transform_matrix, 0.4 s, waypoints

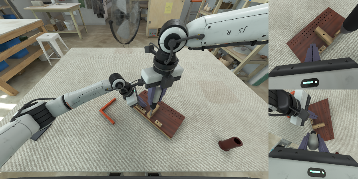R 396 -90 210, 0 0 -100, 34 -94 0, 34. L 477 -61 49, 9 -53 -84, -99 -17 0, 2. Base. Head 0 48. Camera 148 0 553, 67 0 -74, 0 -100 0
right matrix: 0.940 0.341 0.001 0.396 0.341 -0.940 0.004 -0.090 0.003 -0.003 -1.000 0.210; gripper: 0.034
left matrix: 0.143 -0.985 0.092 0.477 -0.831 -0.170 -0.529 -0.061 0.537 -0.001 -0.844 0.049; gripper: 0.002
base: 0.000 0.000 0.000
head: 0.000 0.837

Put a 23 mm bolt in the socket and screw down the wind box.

right matrix: 0.940 0.342 0.000 0.396 0.342 -0.940 0.003 -0.090 0.001 -0.003 -1.000 0.208; gripper: 0.000
left matrix: 0.150 -0.984 0.097 0.476 -0.834 -0.178 -0.522 -0.060 0.531 -0.003 -0.848 0.044; gripper: 0.000
